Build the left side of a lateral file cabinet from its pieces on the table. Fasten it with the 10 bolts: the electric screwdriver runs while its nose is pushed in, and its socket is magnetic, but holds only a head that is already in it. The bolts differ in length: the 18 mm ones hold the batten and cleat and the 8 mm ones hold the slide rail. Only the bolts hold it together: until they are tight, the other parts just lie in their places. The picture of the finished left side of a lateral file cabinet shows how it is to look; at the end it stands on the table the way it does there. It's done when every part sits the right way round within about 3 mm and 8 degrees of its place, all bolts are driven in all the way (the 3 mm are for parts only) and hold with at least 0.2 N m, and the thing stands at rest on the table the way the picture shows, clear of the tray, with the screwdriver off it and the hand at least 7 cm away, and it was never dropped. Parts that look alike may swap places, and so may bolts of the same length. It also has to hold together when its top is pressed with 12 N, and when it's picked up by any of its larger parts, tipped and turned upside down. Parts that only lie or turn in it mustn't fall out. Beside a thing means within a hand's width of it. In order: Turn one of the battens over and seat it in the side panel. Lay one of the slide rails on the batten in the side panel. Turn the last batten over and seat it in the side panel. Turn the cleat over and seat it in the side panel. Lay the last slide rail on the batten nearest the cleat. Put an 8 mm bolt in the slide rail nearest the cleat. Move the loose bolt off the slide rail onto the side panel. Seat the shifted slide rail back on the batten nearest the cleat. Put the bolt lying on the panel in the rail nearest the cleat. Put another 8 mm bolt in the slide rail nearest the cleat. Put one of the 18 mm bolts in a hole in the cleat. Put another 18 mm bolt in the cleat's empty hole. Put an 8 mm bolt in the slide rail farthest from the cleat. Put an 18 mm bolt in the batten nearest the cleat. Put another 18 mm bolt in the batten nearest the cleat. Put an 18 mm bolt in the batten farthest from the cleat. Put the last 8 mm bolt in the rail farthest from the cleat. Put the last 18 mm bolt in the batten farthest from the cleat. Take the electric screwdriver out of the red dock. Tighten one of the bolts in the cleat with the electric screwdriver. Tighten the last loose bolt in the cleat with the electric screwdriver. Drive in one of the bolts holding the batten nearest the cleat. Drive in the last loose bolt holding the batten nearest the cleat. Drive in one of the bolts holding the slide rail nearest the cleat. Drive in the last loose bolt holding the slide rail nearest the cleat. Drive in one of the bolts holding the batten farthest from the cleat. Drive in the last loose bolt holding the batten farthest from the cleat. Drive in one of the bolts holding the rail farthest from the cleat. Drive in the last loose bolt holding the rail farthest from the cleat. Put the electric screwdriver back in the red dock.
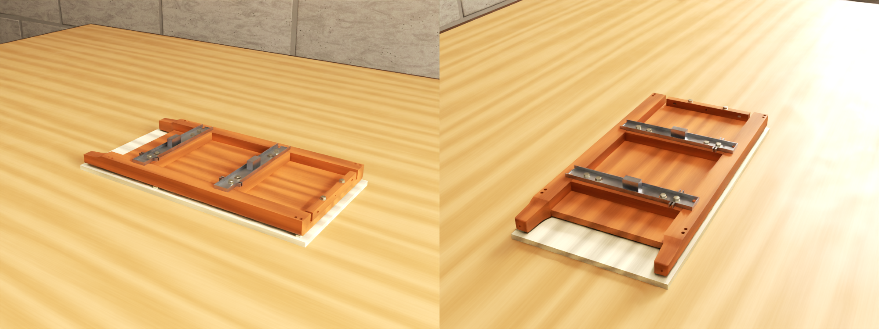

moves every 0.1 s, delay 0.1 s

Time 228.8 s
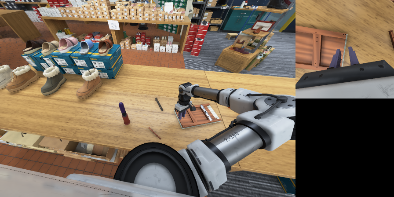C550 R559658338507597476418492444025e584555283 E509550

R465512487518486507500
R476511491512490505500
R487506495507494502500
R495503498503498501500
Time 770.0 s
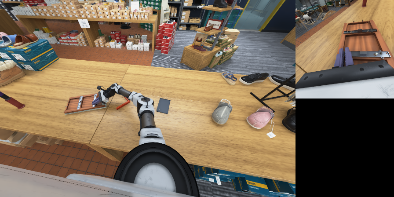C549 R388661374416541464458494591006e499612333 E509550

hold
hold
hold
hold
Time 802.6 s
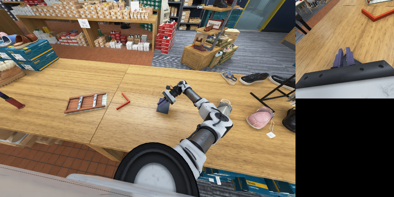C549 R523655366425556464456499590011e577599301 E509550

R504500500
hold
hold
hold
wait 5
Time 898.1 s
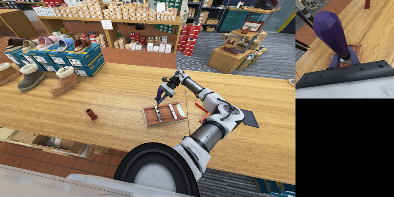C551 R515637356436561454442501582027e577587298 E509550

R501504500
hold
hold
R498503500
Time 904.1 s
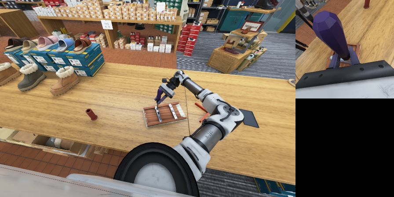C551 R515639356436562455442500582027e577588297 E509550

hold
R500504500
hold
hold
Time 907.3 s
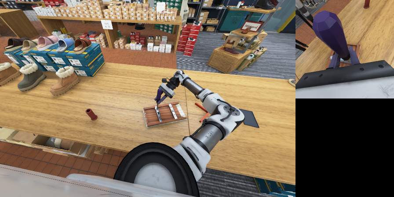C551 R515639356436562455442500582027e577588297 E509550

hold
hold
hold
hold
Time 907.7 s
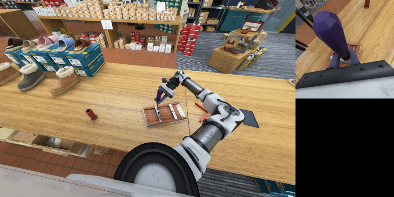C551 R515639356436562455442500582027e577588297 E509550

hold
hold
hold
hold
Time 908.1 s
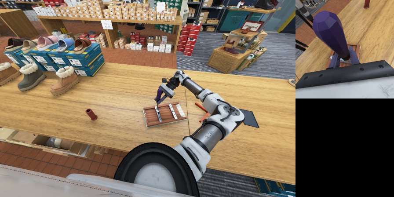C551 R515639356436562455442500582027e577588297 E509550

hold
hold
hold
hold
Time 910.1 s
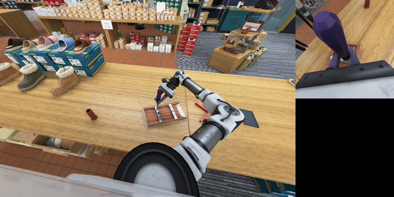C551 R515639356436562455442500582027e577588297 E509550

hold
hold
hold
hold
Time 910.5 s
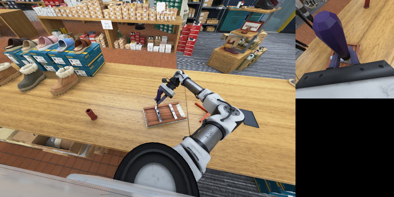C551 R515639356436562455442500582027e577588297 E509550

hold
R498501502499500497500
R494501503497500494500
R490501507494500489500
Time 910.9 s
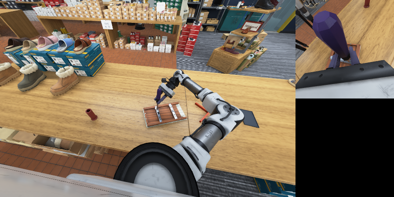C551 R514639357437563454442502582027e577587297 E509550

R486502509492500485500
R484504510491500482500
R484505509492501482500
R487505508493501485500
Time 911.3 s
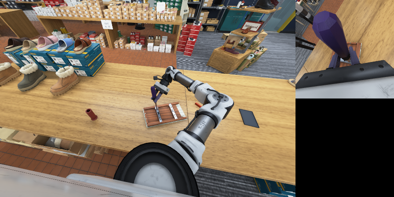C551 R508640360452569446445524580027e570582307 E509550

R490503506495500489500
R494499504497500493500
R497496502498500496500
R499493500
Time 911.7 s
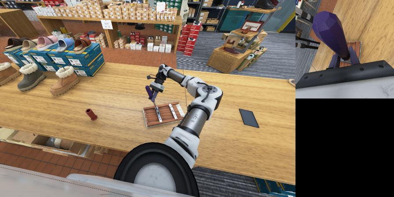C551 R505641362462572442450537578027e562578315 E509550

R501491499501500502500
R507488499505500508500
R513486498508500515500
R518489496511500521500
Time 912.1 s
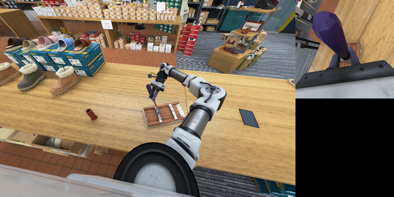C551 R506637362457571444448531579027e564577313 E509550

R520493494512500523500
R518499494510500519500
R513503496507500513500
R506504499
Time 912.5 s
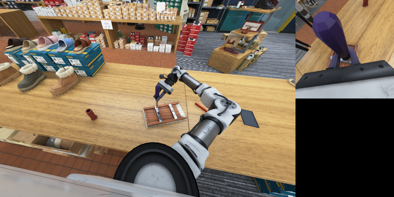C551 R513635360438564454443503582027e574584301 E509550

R502503500501500502500
hold
hold
hold
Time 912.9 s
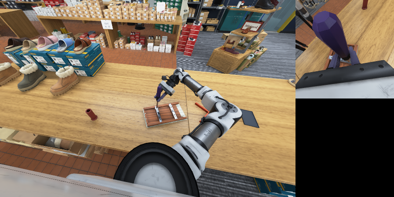C551 R514636359436562455443500582027e576586299 E509550

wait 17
R500500500
hold
R499501501
R499502501
R500502500
R501502500
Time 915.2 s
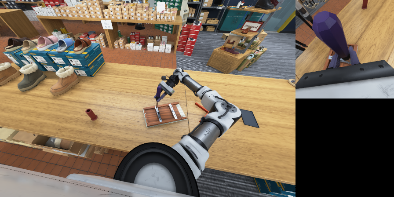C551 R514637360436562455443500582027e575587300 E509550

hold
R500502500
R499503500
R499504500
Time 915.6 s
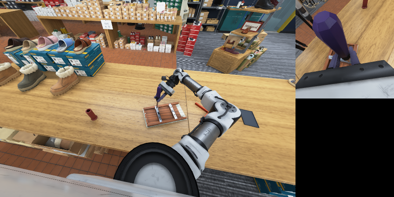C551 R514638360436563455443500582027e575587300 E509550

hold
R499504500
hold
R499504500
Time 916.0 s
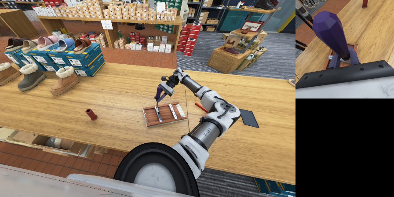C551 R514638360436563455443500582027e575587300 E509550

hold
hold
hold
hold
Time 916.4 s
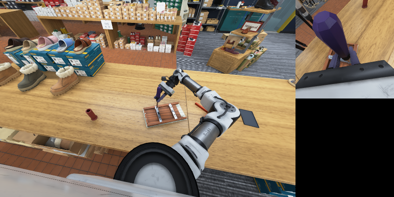C551 R514638360436563455443500582027e575587300 E509550

hold
hold
hold
hold
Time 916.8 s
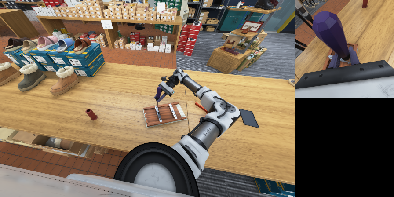C551 R514638360436563455443500582027e575587300 E509550

R499502500
R499500500
R499498500
R499498500
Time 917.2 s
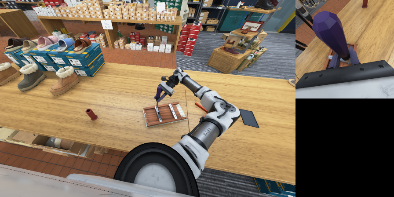C551 R514638360436563455443500582027e575587300 E509550

R499498500
hold
R499499500
R499500499
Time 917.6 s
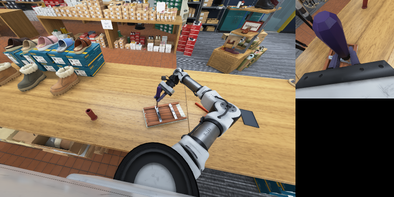C551 R514637360436562455443500582027e575587300 E509550

hold
hold
hold
R500501500
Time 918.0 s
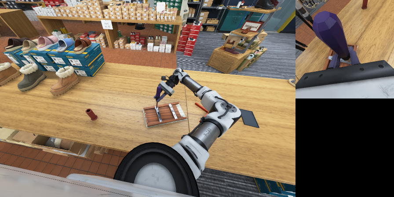C551 R514637360436562455443500582027e575587300 E509550

hold
R501501501
hold
R500502500
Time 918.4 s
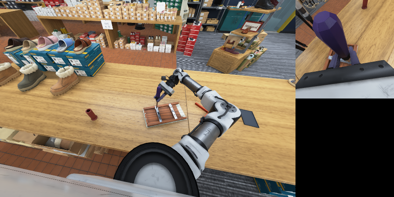C551 R514637360436562455443500582027e575587300 E509550

R499503500
R500503500
R500504500
hold
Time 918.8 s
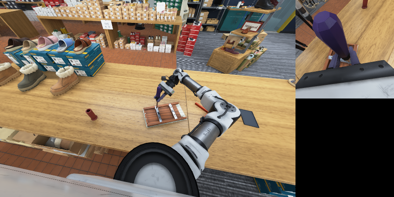C551 R514638360436562455443500582027e575587300 E509550

R500504500
hold
hold
hold
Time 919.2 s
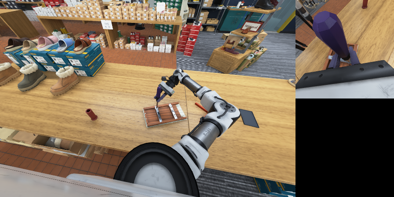C551 R514638360436562455443500582027e575587300 E509550

R499504500
hold
hold
hold
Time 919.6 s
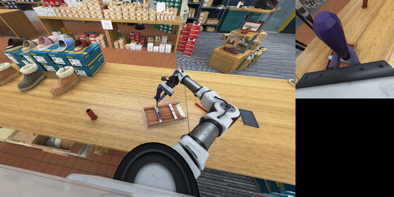C551 R514638360436562455443500582027e575587300 E509550

hold
hold
R500502500
R500500500
R499498500
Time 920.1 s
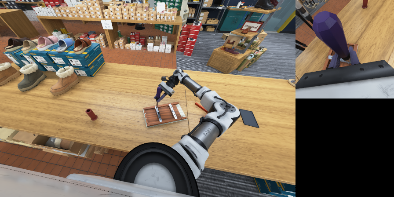C551 R514638360436562455443500582027e575587300 E509550

R499498500
R499498500
R499498500
R499498499
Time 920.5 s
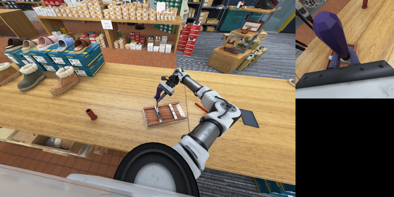C551 R514637360436562455443500582027e575587300 E509550

R499499499
R499499499
R499500500
hold
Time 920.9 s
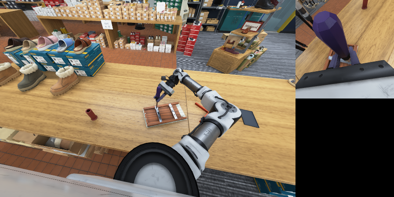C551 R513637359436562455443500582027e575587300 E509550

R500501500
R501501500
hold
hold
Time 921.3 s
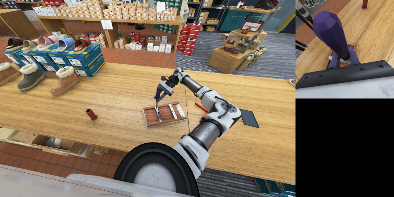C551 R514637360436562455443500582027e575587300 E509550

R501502500
R501503500
R501504501
R501504501
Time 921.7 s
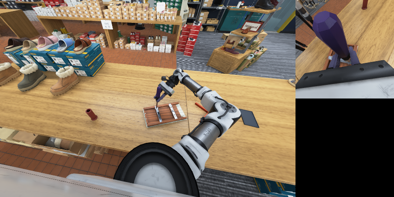C551 R514638360436562455443500582027e575587300 E509550

R501504501
R501504500
R500504500
hold
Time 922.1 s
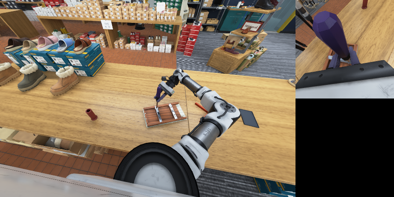C551 R514638360436562455443500582027e575587300 E509550

R499504500
hold
hold
hold
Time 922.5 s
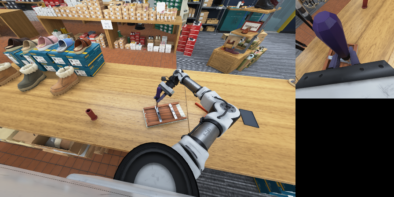C551 R514638360436562455443500582027e575587300 E509550

hold
hold
hold
hold
